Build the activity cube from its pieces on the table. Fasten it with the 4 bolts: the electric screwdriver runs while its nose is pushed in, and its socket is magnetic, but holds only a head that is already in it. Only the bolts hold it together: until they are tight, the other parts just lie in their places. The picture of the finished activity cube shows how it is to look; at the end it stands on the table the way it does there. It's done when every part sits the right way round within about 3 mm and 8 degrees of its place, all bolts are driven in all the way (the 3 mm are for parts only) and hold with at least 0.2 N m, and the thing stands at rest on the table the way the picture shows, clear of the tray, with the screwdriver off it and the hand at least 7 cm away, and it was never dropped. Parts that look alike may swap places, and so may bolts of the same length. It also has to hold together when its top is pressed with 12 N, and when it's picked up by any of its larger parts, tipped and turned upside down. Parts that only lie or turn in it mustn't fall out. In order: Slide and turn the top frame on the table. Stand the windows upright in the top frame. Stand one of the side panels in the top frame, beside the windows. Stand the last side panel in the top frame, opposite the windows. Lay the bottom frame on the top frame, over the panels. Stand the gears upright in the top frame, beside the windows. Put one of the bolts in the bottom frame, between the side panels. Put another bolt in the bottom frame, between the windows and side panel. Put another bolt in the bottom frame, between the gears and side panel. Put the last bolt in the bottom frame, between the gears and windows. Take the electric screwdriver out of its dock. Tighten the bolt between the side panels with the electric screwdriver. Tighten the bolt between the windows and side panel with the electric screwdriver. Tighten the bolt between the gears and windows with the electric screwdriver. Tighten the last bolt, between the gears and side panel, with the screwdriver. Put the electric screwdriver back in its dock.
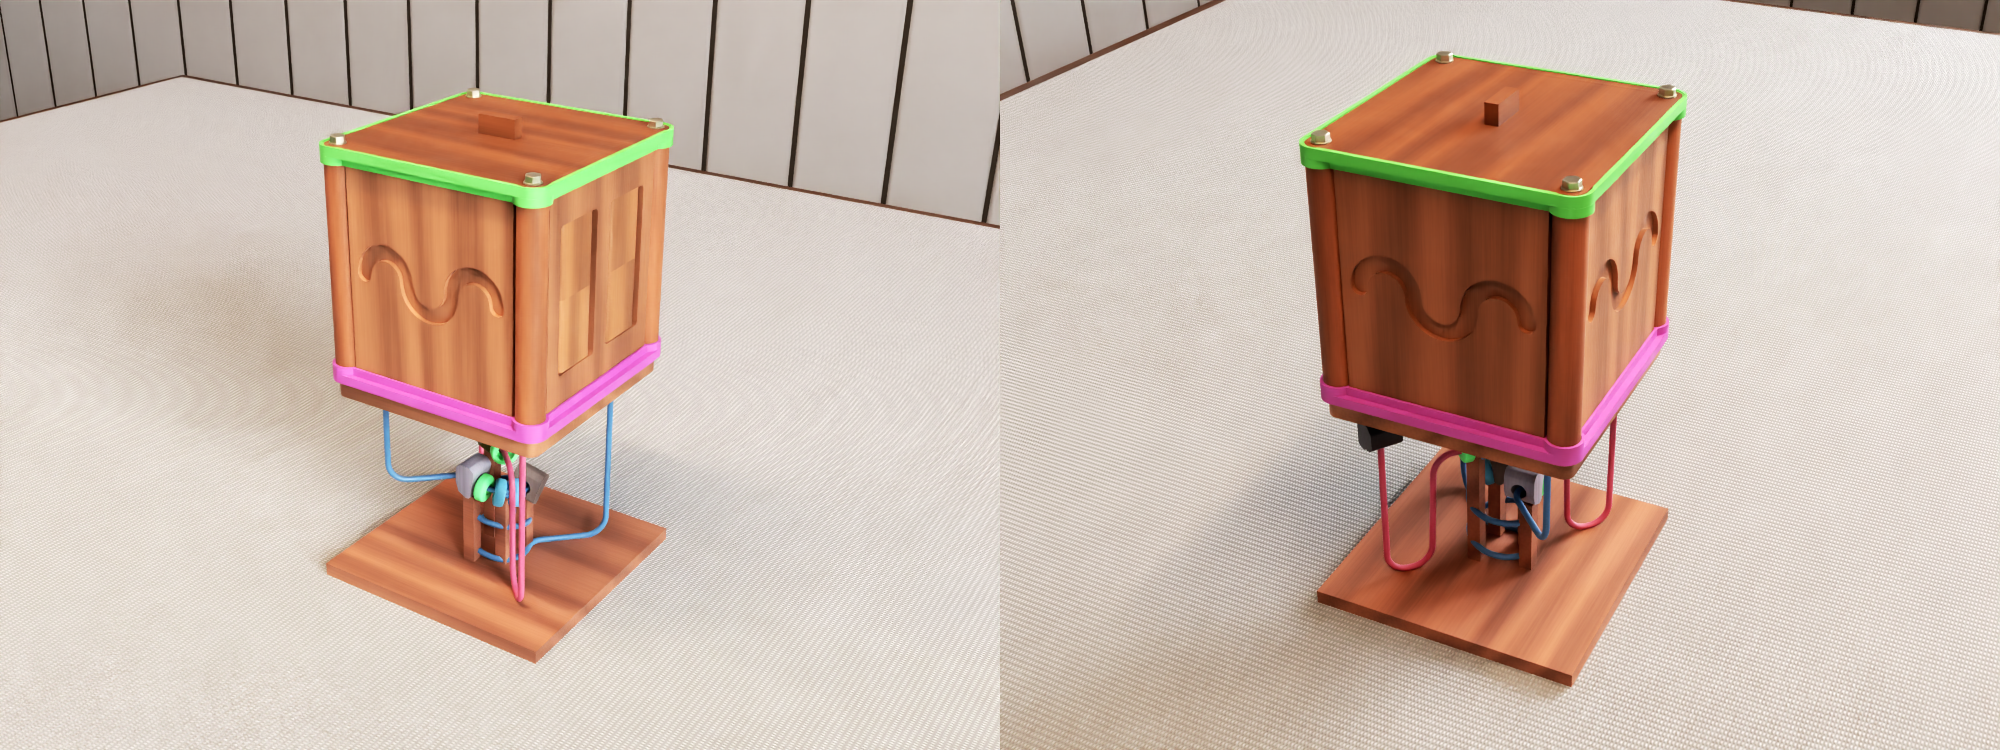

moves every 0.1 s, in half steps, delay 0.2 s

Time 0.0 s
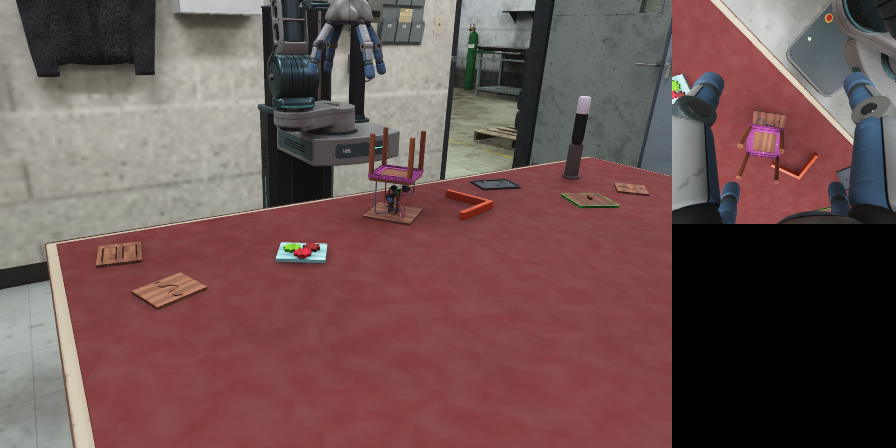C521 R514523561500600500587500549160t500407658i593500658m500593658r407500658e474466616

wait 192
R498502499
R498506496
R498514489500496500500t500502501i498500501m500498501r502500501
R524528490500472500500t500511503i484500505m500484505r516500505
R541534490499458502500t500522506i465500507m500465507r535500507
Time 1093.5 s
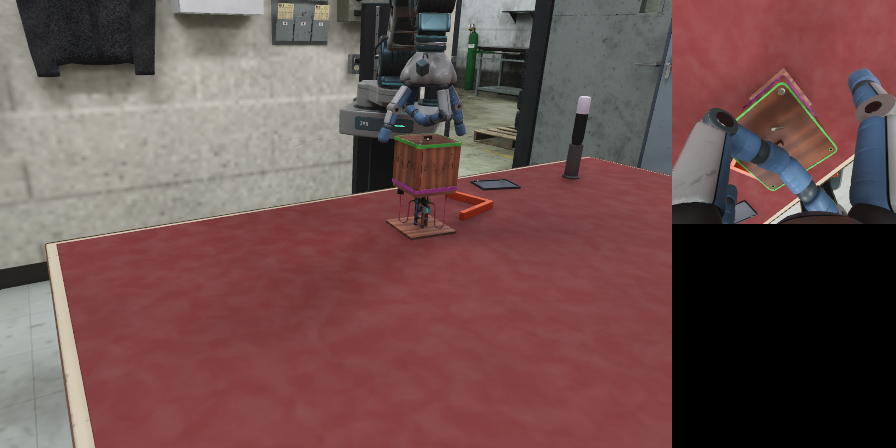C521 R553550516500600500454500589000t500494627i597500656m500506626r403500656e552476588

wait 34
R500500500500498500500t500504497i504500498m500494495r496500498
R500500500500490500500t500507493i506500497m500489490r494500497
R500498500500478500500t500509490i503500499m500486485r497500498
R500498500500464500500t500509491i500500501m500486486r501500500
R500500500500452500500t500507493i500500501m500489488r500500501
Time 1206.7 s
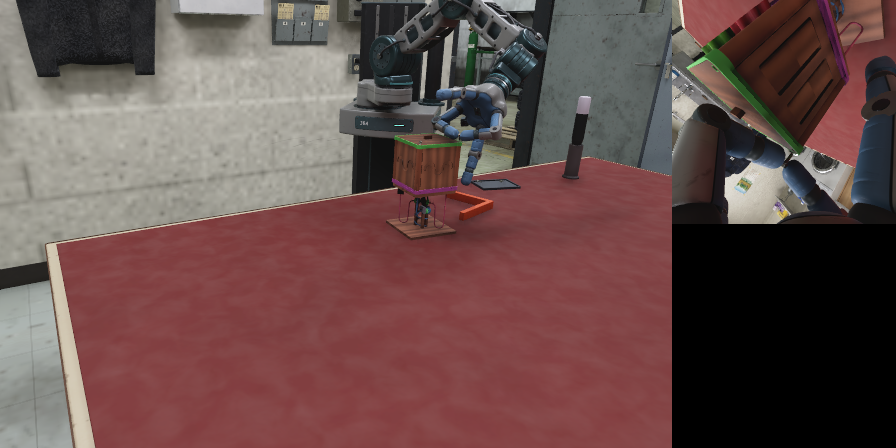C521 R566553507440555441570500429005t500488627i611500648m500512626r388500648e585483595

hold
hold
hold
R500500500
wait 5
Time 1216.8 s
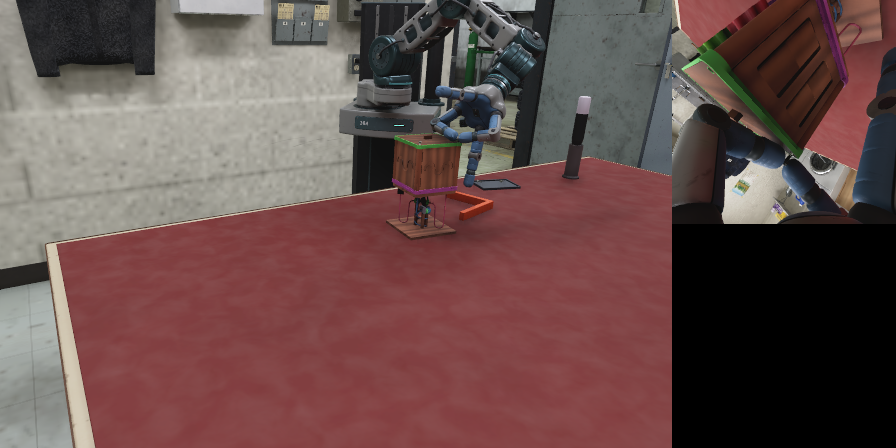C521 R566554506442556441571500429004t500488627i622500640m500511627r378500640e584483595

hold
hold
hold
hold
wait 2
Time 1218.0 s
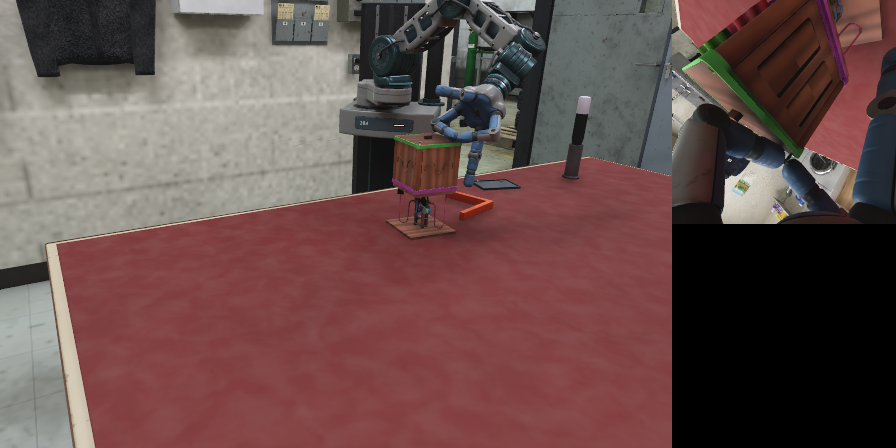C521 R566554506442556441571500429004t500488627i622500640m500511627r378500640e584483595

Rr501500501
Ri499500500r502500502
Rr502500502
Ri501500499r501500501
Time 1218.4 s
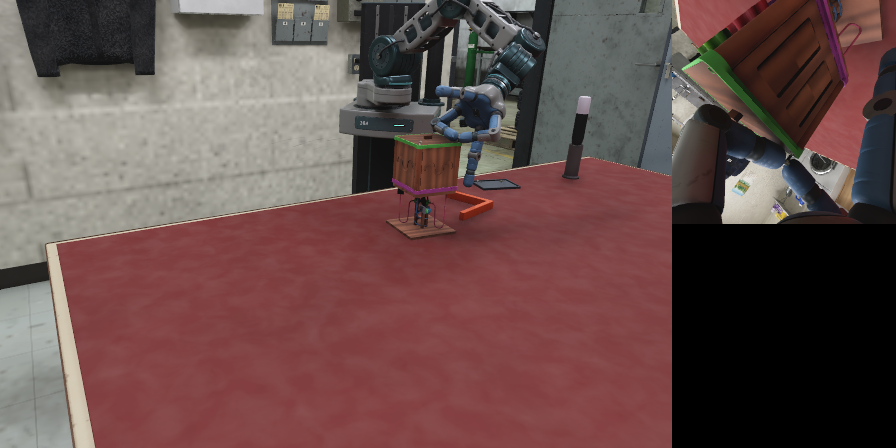C521 R566554506442556441571500429004t500489627i621500641m500511627r378500640e584483595

Rr499500499
hold
Ri501500499
hold
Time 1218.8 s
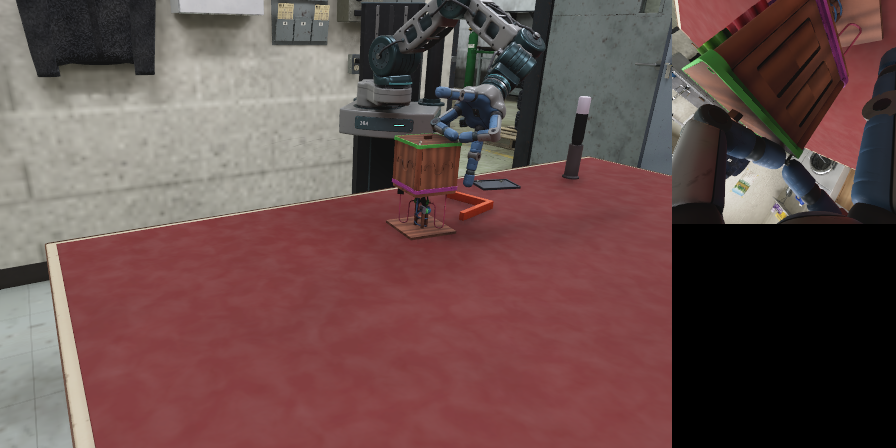C521 R566554506442556441571500429004t500489627i621500641m500511627r379500641e584483595

Rr499500499
hold
hold
hold
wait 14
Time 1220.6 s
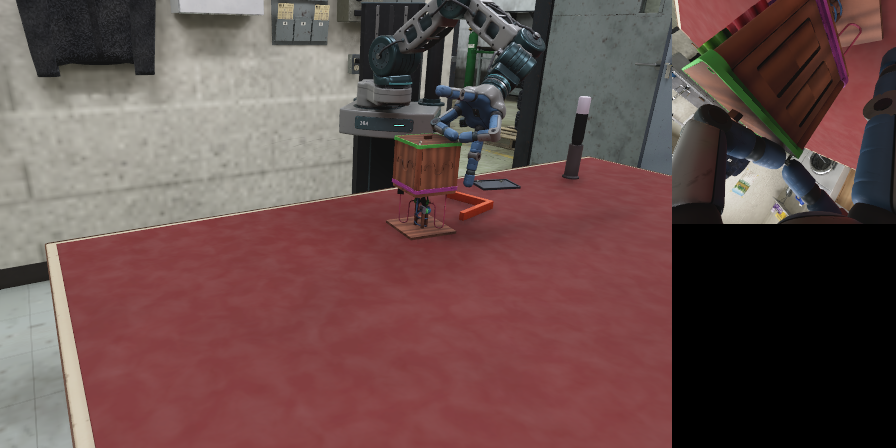C521 R566554506442556441571500429004t500489627i622500640m500511627r378500640e584483595

hold
hold
hold
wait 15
Rt500498501i501500499m500502501r499500499
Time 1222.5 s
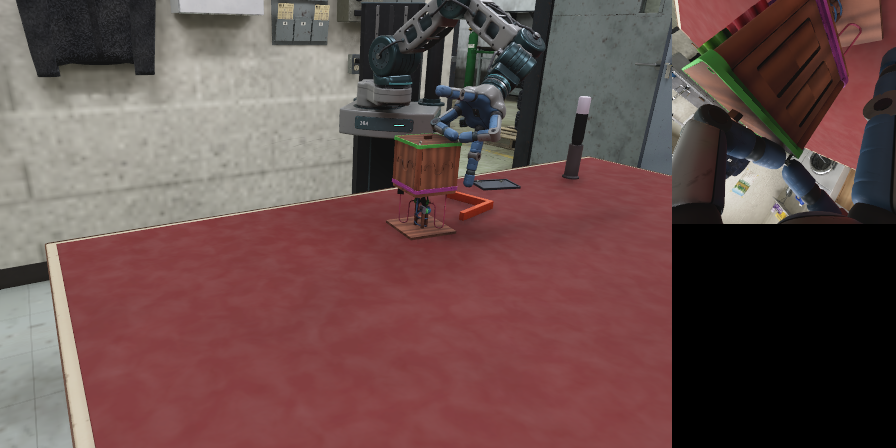C521 R566554506442556441571500429004t500489627i622500640m500511627r378500640e584483595

Rt500496501i502500498m500503501
Ri502500498m500504501r498500498
hold
hold
hold
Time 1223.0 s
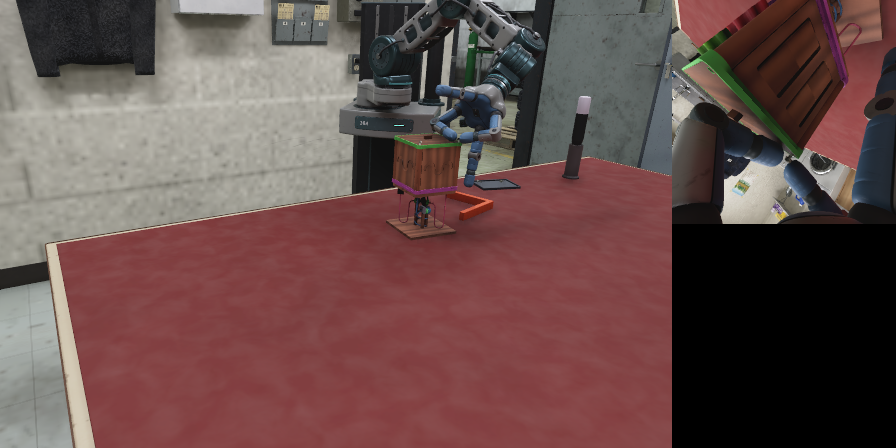C521 R566554506442556441571500429009t500485628i623500639m500514627r377500639e584483595

hold
hold
hold
hold
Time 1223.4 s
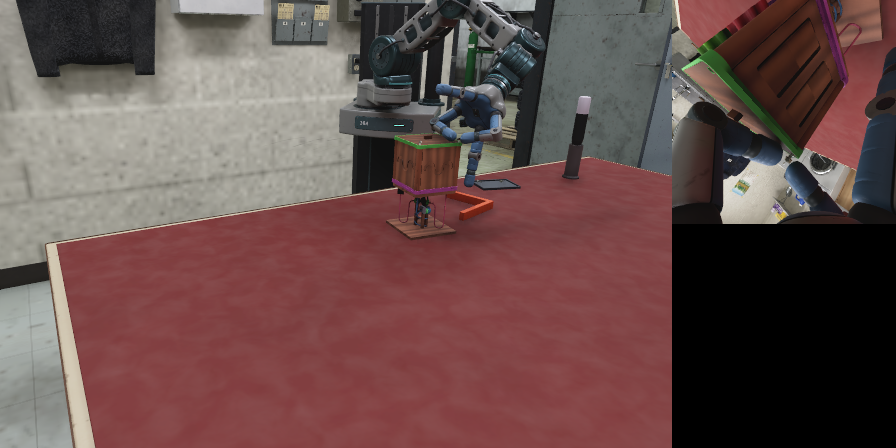C521 R566554506442556441571500429012t500485628i624500639m500516628r376500638e584483595

hold
hold
Re506494502
hold
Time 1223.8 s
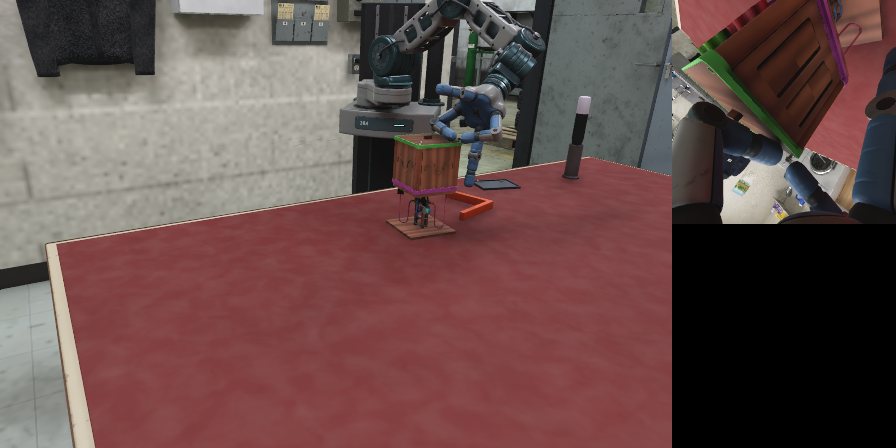C521 R566554506442556441571500429012t500485628i624500639m500516628r376500638e584483595

hold
hold
hold
hold
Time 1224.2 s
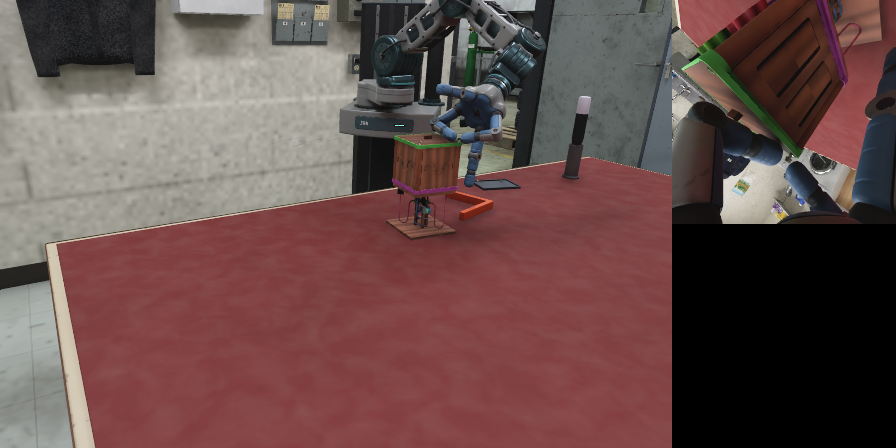C521 R566554506442556441571500429012t500485628i624500639m500516628r376500638e585482595

hold
hold
hold
hold
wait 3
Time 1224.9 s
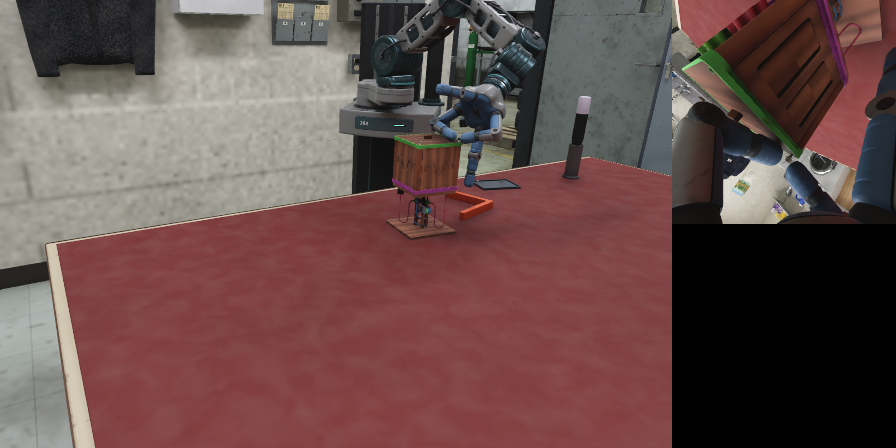C521 R566554506442556441571500429012t500485628i624500639m500516628r376500638e585482595

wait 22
R500496500
R500492500
R500490500501500498500
R498488499506500495500
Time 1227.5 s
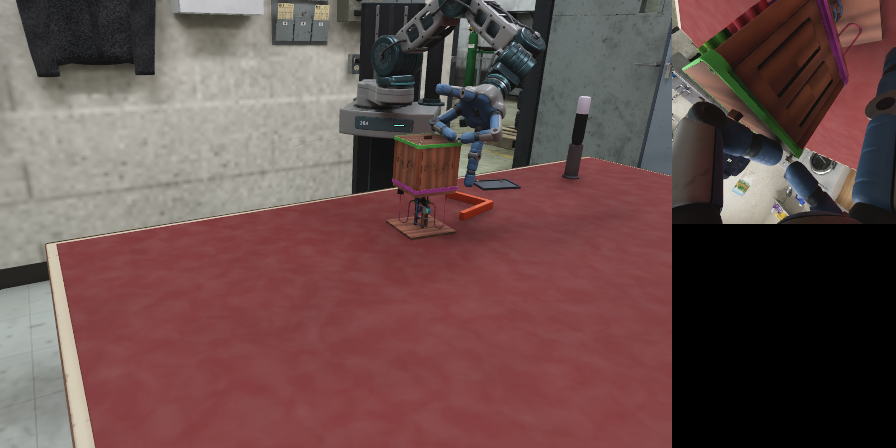C521 R566554506442556441571500429012t500485628i624500639m500516628r376500638e585482595

R497484500515500486500
R496482502522502479500
R496480502526502474500
R498480499526502474500
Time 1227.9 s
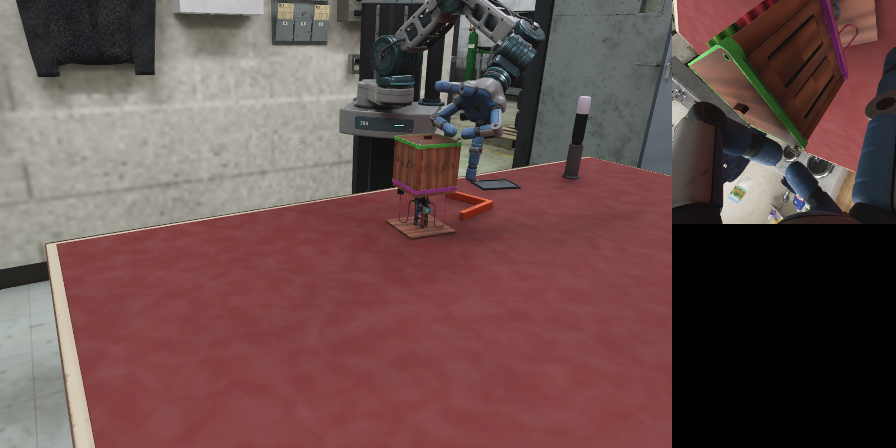C521 R566552506443560443571500429012t500485628i624500639m500516628r376500638e582479596

R498484499522502479500
R499490502515502486500
hold
R500498500
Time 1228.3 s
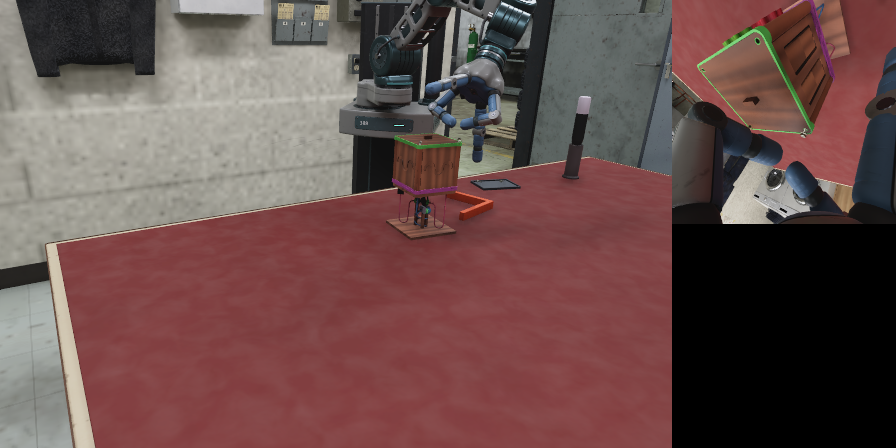C521 R565548507456579458570500428012t500485628i624500638m500516628r376500638e575476595

hold
hold
hold
R502500504501500498500
R508498513503502495500
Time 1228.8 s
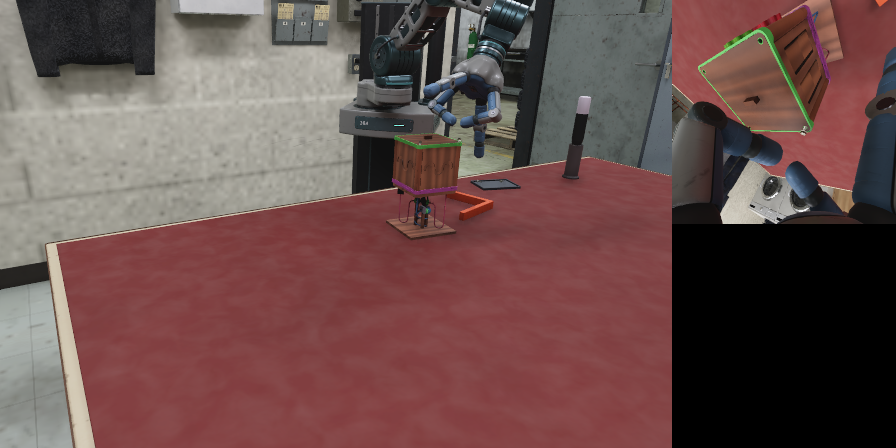C521 R565548507458582460569500428012t500485628i624500638m500516628r376500638e574476595

R516498529504504491500t500501499m500499499
R529498550506506487500t500503498i499500501m500496497r503500503
R539502566508508486500t500505496i495500504m500493494r507500506
R545508575508508486500t500506495i493500506m500491492
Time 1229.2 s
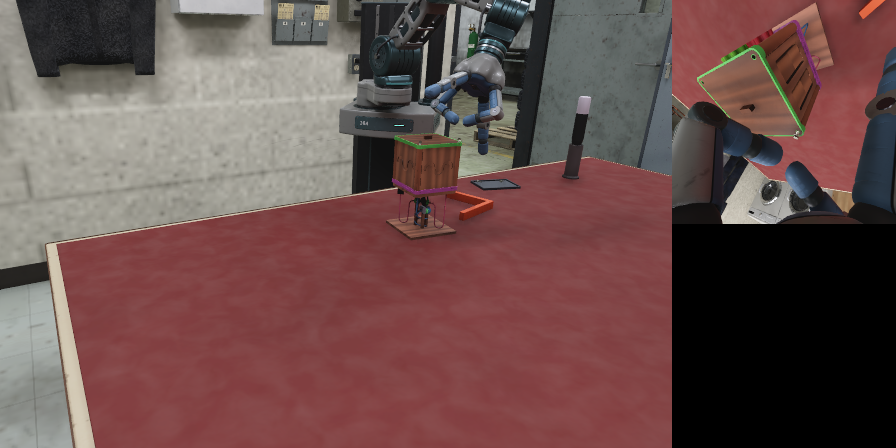C521 R568548511461584463568499427011t500485627i624500638m500515627r376500638e574474596

R548514581509508487500t500499502i501500499m500501503r498500498
R547518582509508487500i504500496m500504505
R550520582509506487500
R550524582508506489500
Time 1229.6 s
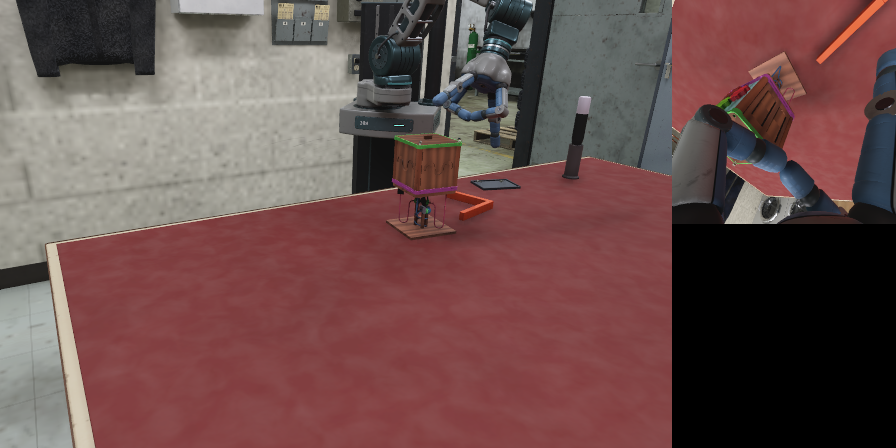C521 R577549525467589468564496423000t500490624i619500642m500509622r381500642e573467605

R550526582508506489500
R550528582508506489500r499500499
R547530582509506491500
R547532582509506491500
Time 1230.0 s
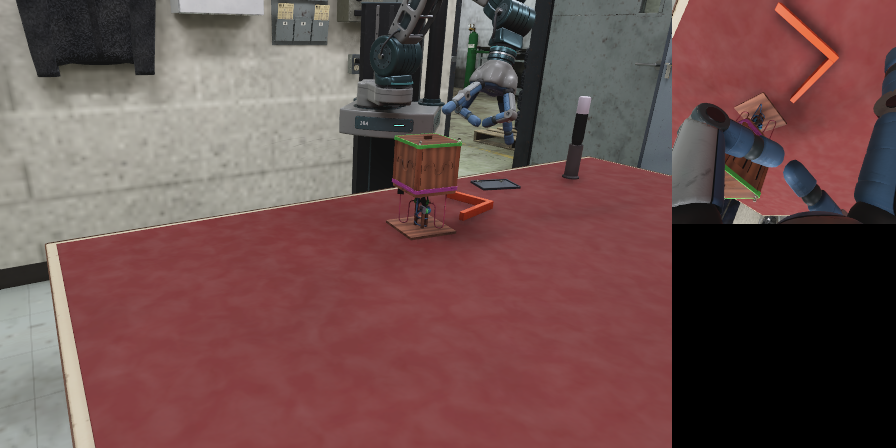C521 R588555543474593474560494420007t500487628i623500638m500513627r377500639e573462613

R550534579507506490500
R548534578508506489500
R547536579510504490500
R547540579509504491500
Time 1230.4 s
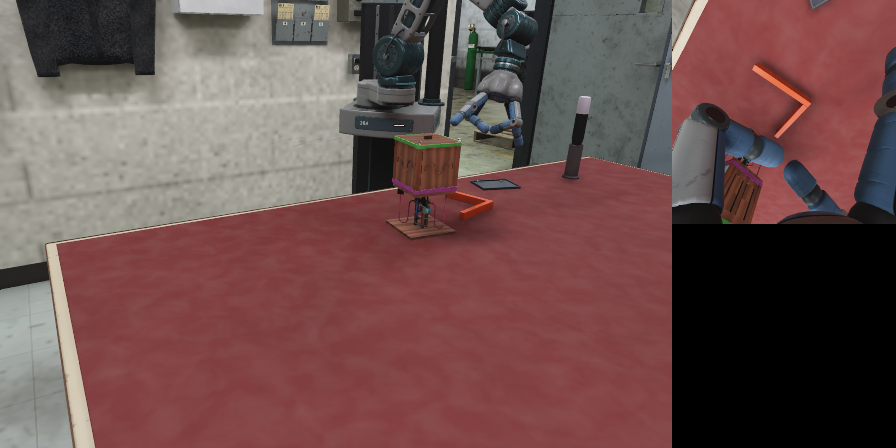C521 R600563562480596480555494417007t500487628i624500638m500513627r376500638e575460619

R548544578507506490500
R546546577508506489500
R543548574510506490500
R544550573510506490500
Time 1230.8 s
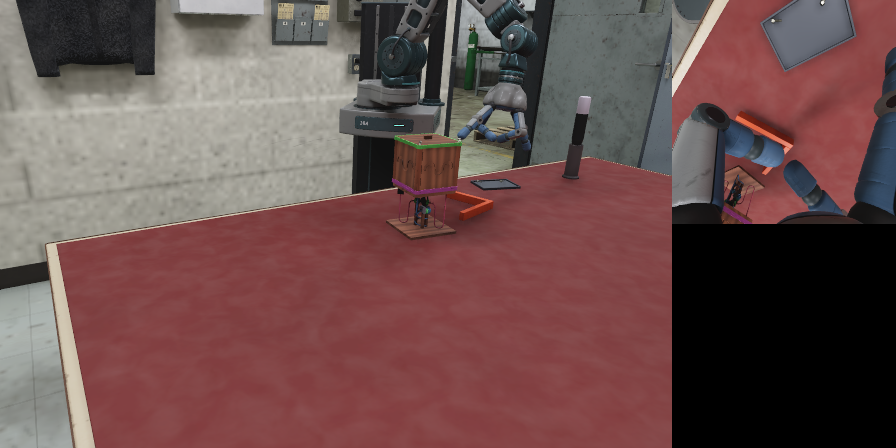C521 R610570577485598484551494414007t500487628i624500638m500513627r376500638e579459623

R544554570510506490500
R539558566510506490500
R535562561510508490500
R532564555510508490500
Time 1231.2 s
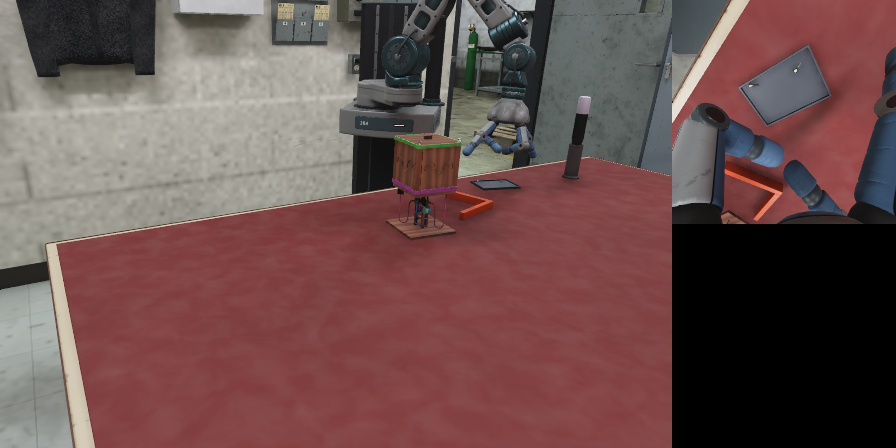C521 R621583595492599492546497411007t500487628i624500638m500513627r376500638e587462624

R526558543508506489500
R515542528506504492500
R507524515503502495500
R504510505
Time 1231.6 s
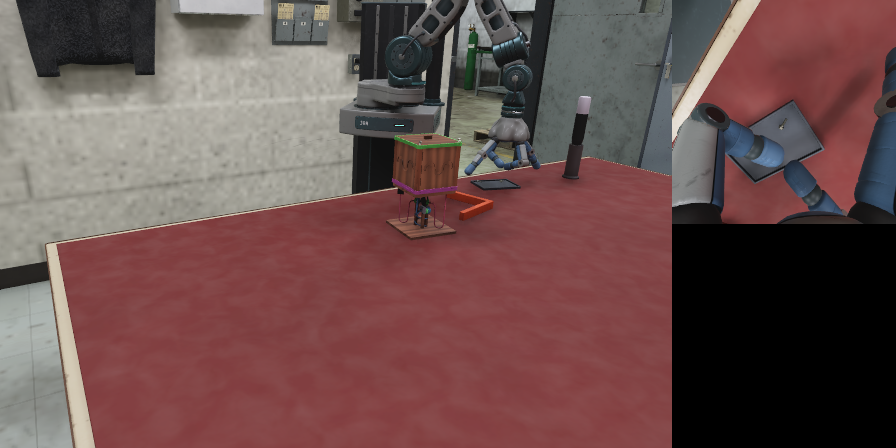C521 R627595605498600498542499409007t500487628i624500638m500513627r376500638e597467623

R502502501501500498500
hold
hold
Re507496500
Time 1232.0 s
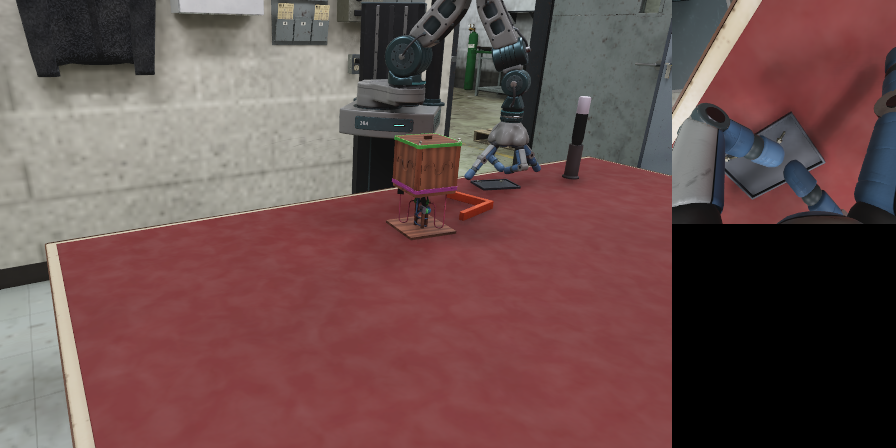C521 R628598607500600500541500409007t500487628i624500638m500513627r376500638e599469622

hold
hold
hold
hold
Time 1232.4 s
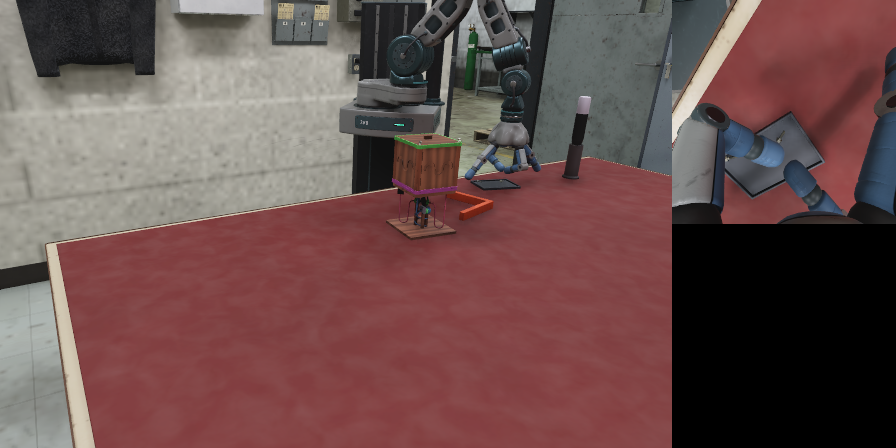C521 R628598607500600500541500409007t500487628i624500638m500513627r376500638e600468622

R500500500
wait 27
R499506502
R499514504504502501500
R501520508506500502500
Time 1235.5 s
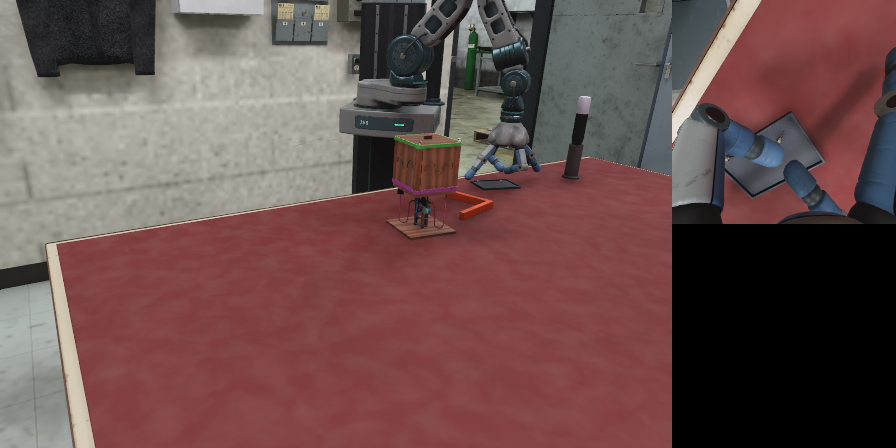C521 R628598607500600500541500409007t500487628i624500638m500513627r376500638e600468622

R501526508506498502500
R501526508505490503500
R499522504503480502500
R499518502500474500500
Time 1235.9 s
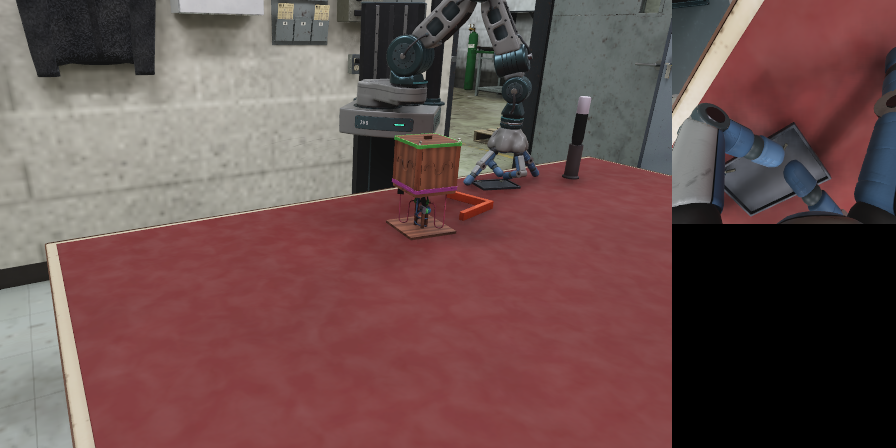C521 R628603609498600504542504409007t500487628i624500638m500513627r376500638e602471620

R498516503500472500500r501500501
R499518502500474500500i496500505r502500502
R498518503500478500500r503500503
R499516502500484500500i495500506
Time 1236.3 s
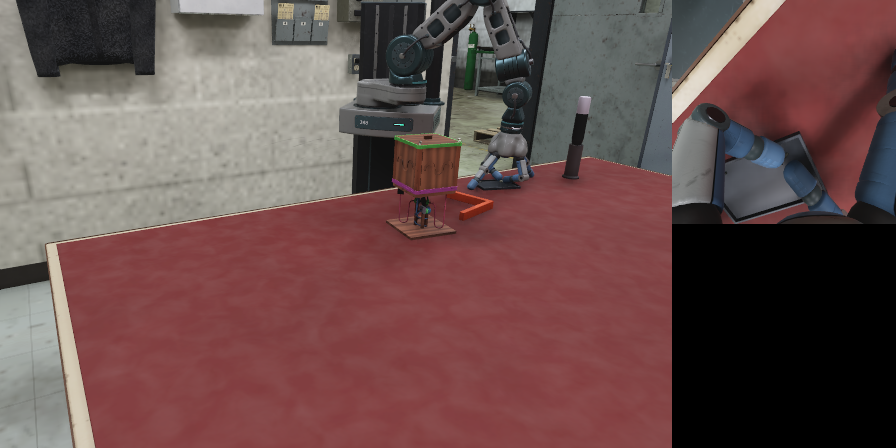C521 R629606609498600504554504416007t500487627i627500635m500513627r372500634e605474619

Rt500498503
Rt500498504i493500507r506500506
Rt500497504i492500508r507500507
Rt500497505i491500509r508500508
Rt500500504i492500507m500497501r510500510
R497516500t500503503i495500505m500496501r507500507
Rt500503502i496500504m500495500r506500506
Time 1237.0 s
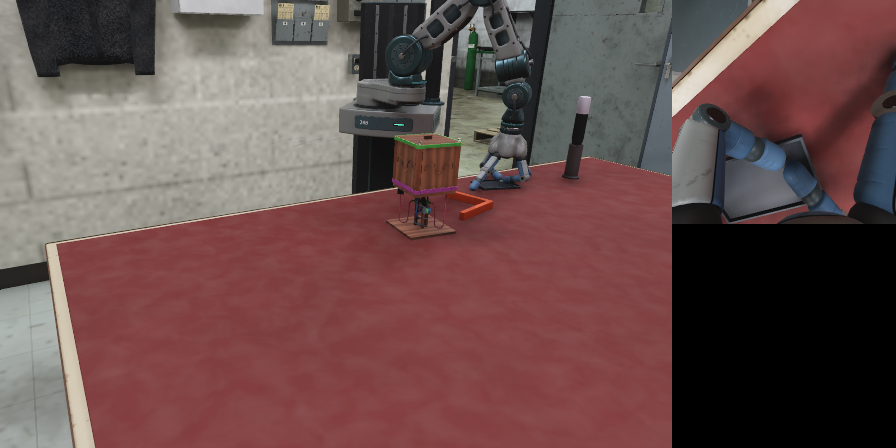C521 R629606609498600504560505420005t500488625i628500634m500513627r370500632e605475619

Rt500504501m500495500
Rt500499501i495500505m500500501
Rt500499501i494500506m500500501r507500507
hold
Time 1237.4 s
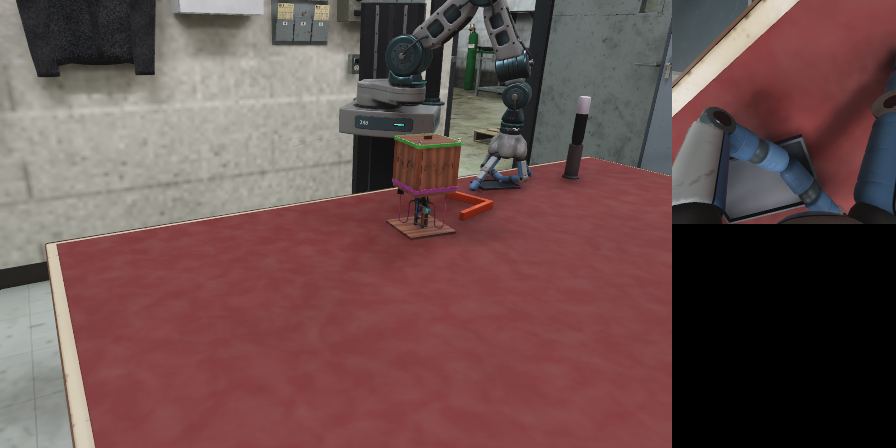C521 R629606609498600504560505420000t500492626i629500633m500508627r370500632e605475619

Ri493500507
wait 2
Rt500501500m500499499
Rm500498499
hold
Rm500497498
